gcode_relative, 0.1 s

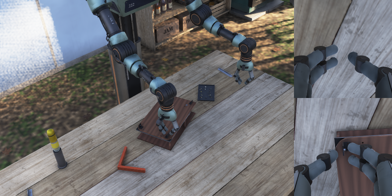R 596 -264 873, 0 0 -100, -94 -35 0, 16, tips 0 -17 146, 12 16 146, -12 16 146. L 560 338 832, 0 0 -100, 92 39 0, 16, tips 0 17 145, 12 -16 147, -12 -16 146. Base. Camera 1482 -993 2012, -64 45 -63, 63 78 -8

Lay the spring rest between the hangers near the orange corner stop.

T1 G91 G1 X0.0 Y-0.2 Z5.9 A0.0 B0.0 C0.0 S16.2
T2 G91 G1 X0.0 Y0.0 Z0.0 A0.0 B0.0 C0.0 S16.1
